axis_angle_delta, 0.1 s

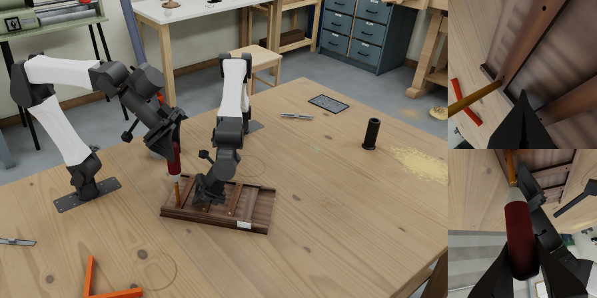R 301 -110 208, 55 43 -71, -62 78 0, 35. L 316 -70 32, -10 -58 -81, 41 71 -57, 0. Camera 1027 -464 782, -67 47 -58, 59 81 -2

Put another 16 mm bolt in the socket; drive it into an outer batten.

right position: 0.0 0.0 1.3; rotation: 0.27 -0.93 -0.23 0.4; gripper: 3.0
left position: 0.0 0.0 0.0; rotation: 0.31 -0.95 0.04 0.1
